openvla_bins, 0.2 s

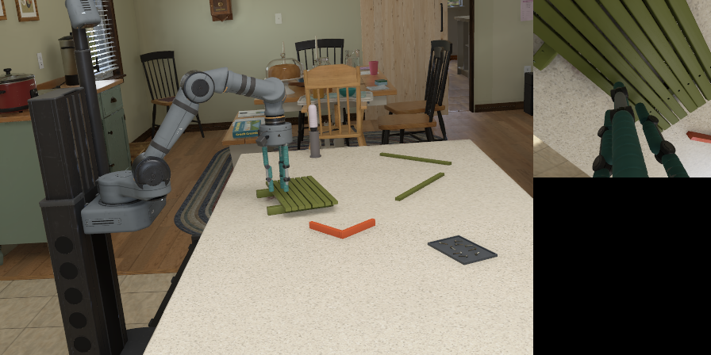R 42 28 1986, 8 98 20, 98 -11 17, 40. Base. Camera 631, -8 -96 -27

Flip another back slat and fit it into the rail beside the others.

134 113 125 128 140 125 13 128 128 128
